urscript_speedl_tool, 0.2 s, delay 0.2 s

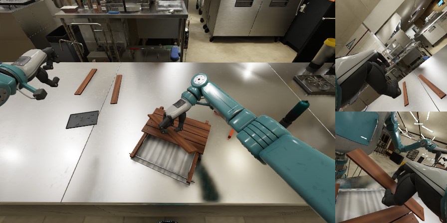R 8 458 299, -22 87 -44, -82 -41 -40, 20, tips 16 22 107, 17 69 108, 6 45 63. L -380 275 438, 0 77 64, 0 64 -77, 30, tips 16 -16 107, 16 -78 108, 6 -44 74. Base. Head 0 48. Camera 592, 0 74 67, 100 0 0

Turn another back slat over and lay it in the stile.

speedl(in_tool([-0.003, -0.021, 0.044, 0.53, -0.17, -0.46]), a=5) # right
rq_move(242) # right
set_thumb([0.000, 0.000, 0.000]) # right
set_index([0.000, 0.000, 0.000]) # right
set_middle([0.000, 0.000, 0.000]) # right
speedl(in_tool([0.000, 0.000, 0.000, 0.00, 0.00, 0.00]), a=5) # left
rq_move(175) # left
set_thumb([0.000, 0.000, 0.000]) # left
set_index([0.000, 0.000, 0.000]) # left
set_middle([0.000, 0.000, 0.000]) # left
set_base([0.000, 0.000, 0.00])
set_head([0.00, 0.00])
